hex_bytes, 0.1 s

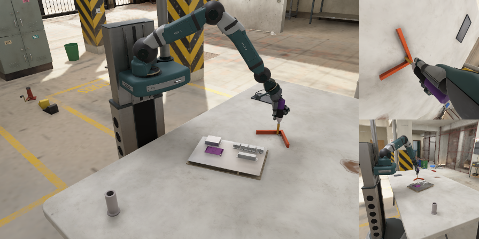R 493 684 1263, 58 52 -63, 25 62 74, 0, tips 71 93 78, 22 52 87, 5 43 73. Base. Camera 815, -2 48 88, 100 4 0

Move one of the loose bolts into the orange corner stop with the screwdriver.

80380D810800800800FFF800800800800800800800800800800800800
